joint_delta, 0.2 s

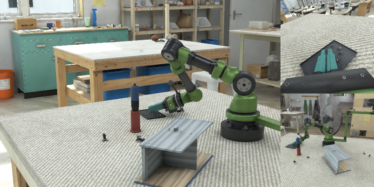R joints 43 64 -48 127 111 111 0, 159 -445 28, 68 -64 -36, -68 -73 0, 6. Camera 1087 1149 540, -46 -85 -23, -88 48 -2

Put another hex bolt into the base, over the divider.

R488464466503417503475494
